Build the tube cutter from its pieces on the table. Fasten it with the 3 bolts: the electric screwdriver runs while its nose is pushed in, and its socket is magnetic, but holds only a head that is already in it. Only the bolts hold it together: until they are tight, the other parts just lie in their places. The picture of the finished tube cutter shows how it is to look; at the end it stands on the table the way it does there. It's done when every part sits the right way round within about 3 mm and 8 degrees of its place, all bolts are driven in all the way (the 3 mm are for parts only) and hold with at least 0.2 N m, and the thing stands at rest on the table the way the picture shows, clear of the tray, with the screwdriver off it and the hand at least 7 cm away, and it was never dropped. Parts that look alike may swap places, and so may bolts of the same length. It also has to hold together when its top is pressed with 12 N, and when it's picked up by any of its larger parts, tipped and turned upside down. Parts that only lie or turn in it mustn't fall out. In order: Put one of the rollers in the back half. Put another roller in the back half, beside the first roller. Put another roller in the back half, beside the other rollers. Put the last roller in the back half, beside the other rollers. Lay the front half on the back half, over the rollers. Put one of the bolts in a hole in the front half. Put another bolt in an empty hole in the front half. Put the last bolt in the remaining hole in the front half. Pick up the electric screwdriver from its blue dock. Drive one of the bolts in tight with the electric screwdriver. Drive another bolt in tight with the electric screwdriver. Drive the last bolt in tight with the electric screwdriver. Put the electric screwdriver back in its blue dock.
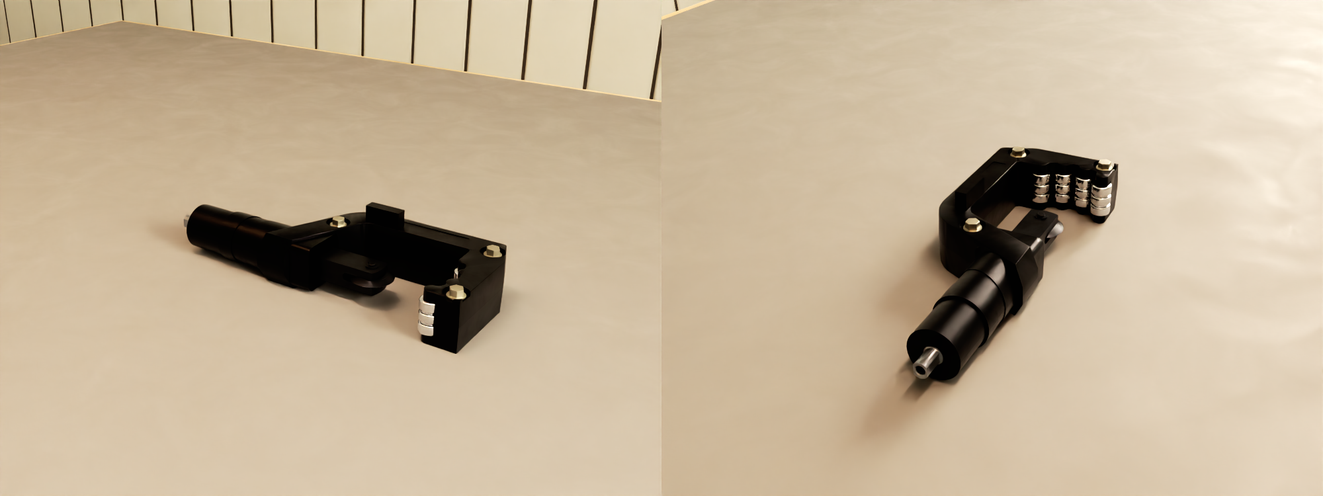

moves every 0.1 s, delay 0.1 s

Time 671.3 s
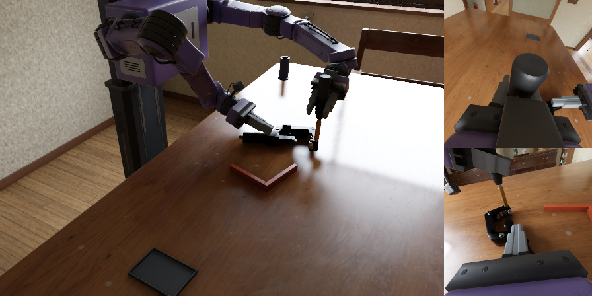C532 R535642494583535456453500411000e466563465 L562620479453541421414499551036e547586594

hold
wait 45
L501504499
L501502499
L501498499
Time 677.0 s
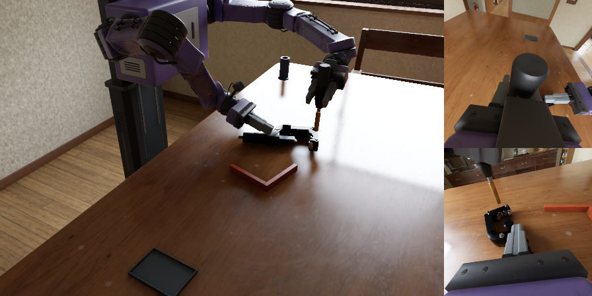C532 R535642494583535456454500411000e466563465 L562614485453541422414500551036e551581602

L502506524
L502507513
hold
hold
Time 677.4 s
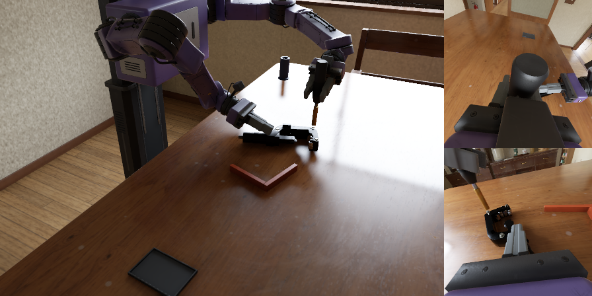C532 R535642494583535456454500411000e466563465 L562615494453541422414500551036e554580612

L501501500
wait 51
L501501499
L500502498500501499500
L499503498
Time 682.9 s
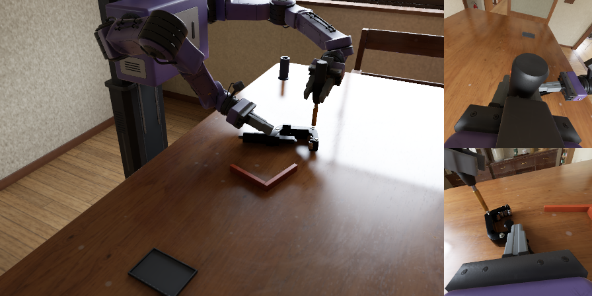C532 R535642494583535456454500411000e466563465 L562615495453541422414499552036e554581613

L499505498
L499506498
L500507499
L501508499
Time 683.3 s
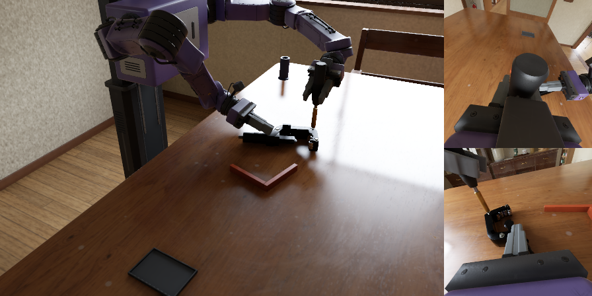C532 R535642494583535456454500411000e466563465 L562616494452541422415500552036e554581612

L501510499
L501510499
L502510499
L502509499
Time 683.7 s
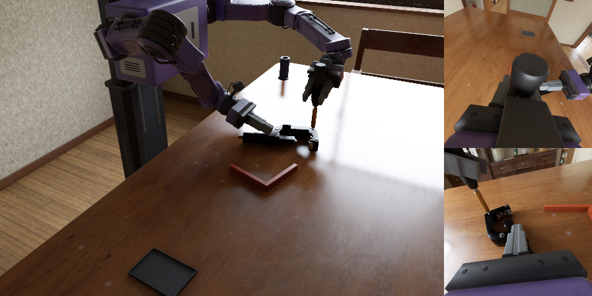C532 R535642494583535456453500411000e466563465 L562617495453542422415500552036e554581612

L501509499
hold
hold
L501506499
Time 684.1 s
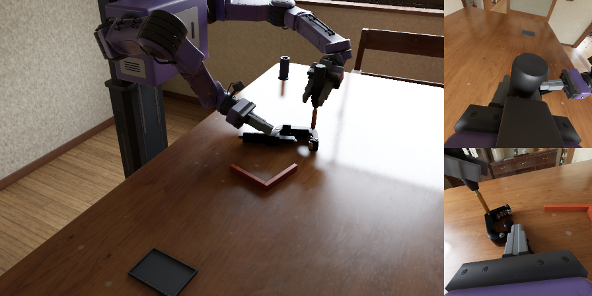C532 R535642494583535456453500411000e466563465 L562618495453542422415501552036e554582612

hold
hold
L501507499
hold
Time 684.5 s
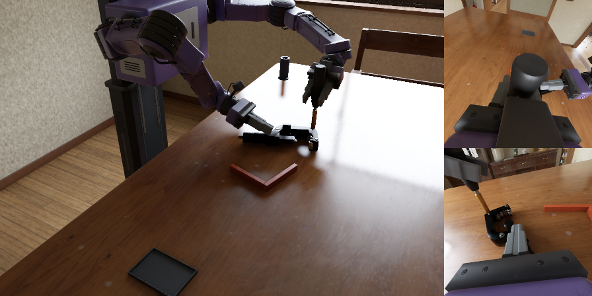C532 R535642494583535456453500411000e466563465 L562618495453541422415501552036e554582612

hold
L501507499
hold
hold
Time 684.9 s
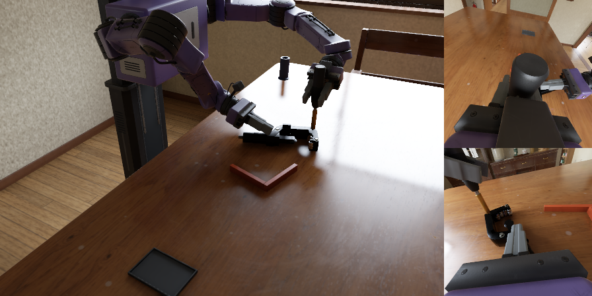C532 R535642494583535456453500411000e466563465 L562619495453541422415501552036e554582612

L500507499
hold
hold
L501507499
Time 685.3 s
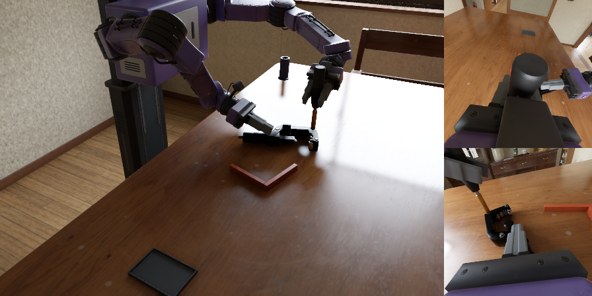C532 R535642494583535456453500411000e466563465 L562619495453541422415501552036e554582612

hold
hold
hold
L501506498
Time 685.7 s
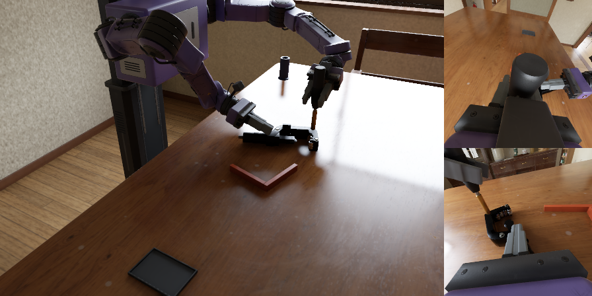C532 R535642494583535456453500411000e466563465 L562619495453541422415501552036e554582612

L501507498
hold
hold
hold
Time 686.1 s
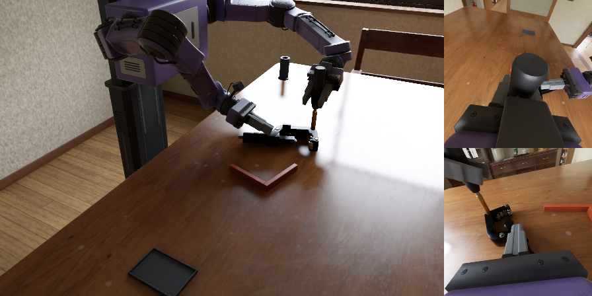C532 R535642494583535456453500411000e466563465 L562620495453542422415500552036e554583612

hold
hold
hold
L500505499
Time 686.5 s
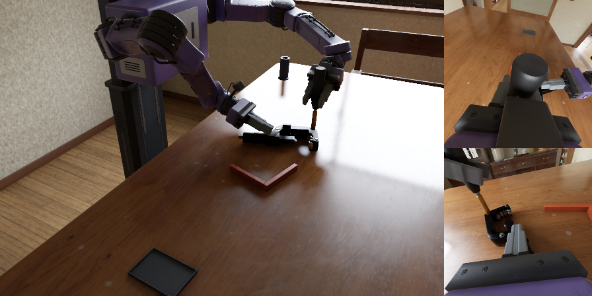C532 R535642494583535456453500411000e466563465 L562620495453542422414500551036e554582612

hold
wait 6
L500503499
L500501499
L500496499
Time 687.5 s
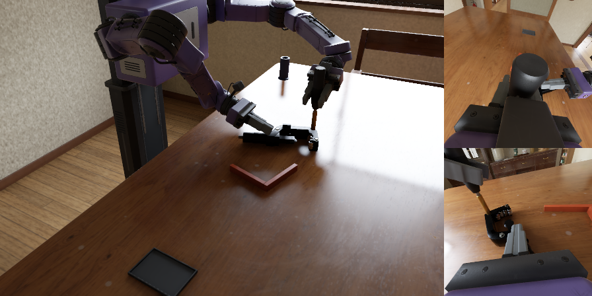C532 R535642494583535456453500411000e466563465 L562620495453542422415501552036e554583612

L500491499
L500486496
L500480492
L499481483500500500500
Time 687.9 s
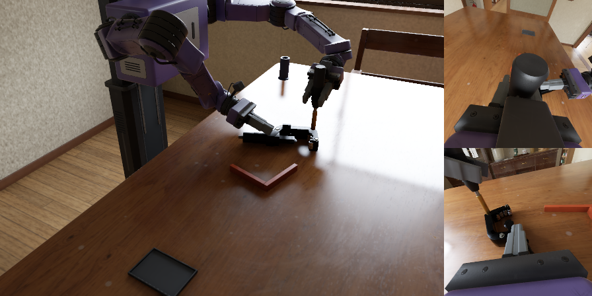C532 R535642494583535456454500411000e465563465 L562618495453542422415500552036e554581612

L500488472
L500496464
L499502460
L500506465
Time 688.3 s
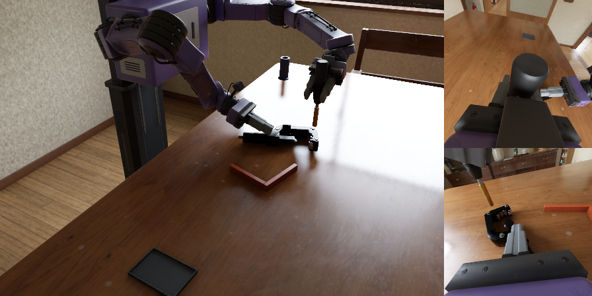C532 R535642494583535456453500411000e466563465 L561613488452542423415500553036e552580605

L500508475
L501507485
hold
hold
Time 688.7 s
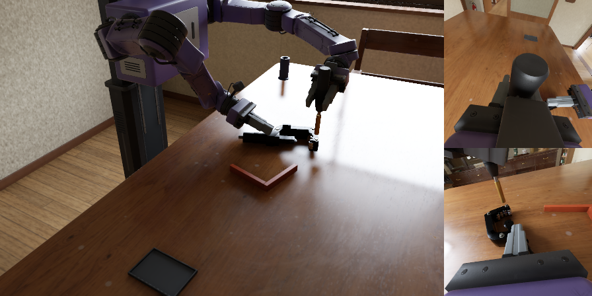C532 R535642494583535456454500411000e466563465 L561615480452542423415500553036e548582595

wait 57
L501501499
L501502499
L501504499
L502506499
